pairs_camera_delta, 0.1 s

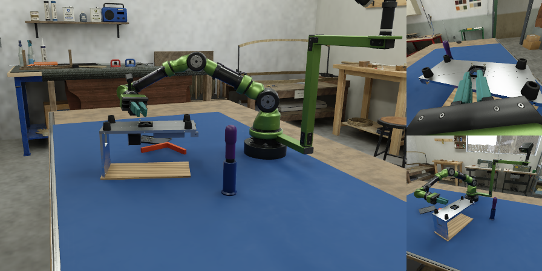R -218 -83 1302, 42 41 -81, -89 3 -45, 14. Camera 473, 1 -96 -27

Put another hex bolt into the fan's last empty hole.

position x=+2 y=+2 z=+30 rotation rx=+5.0 ry=-4.3 rz=+6.1
